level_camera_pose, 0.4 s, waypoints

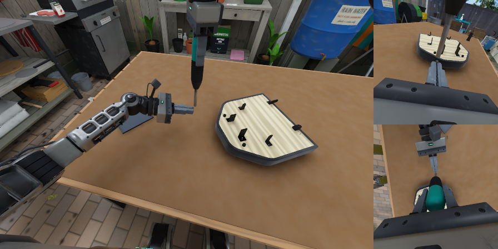R 31 184 391, -1 100 0, -17 0 99, 35. L 13 381 389, 97 23 10, 10 0 -99, 2. Base. Head 4 50. Camera 486, 0 77 64, 100 0 0
R508546348499600500483500599035 L503595347597523510510500401002 B500500500 E500500

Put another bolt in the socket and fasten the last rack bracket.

R508546348499600500483500598025 L504595348597522510510500401000 E499500
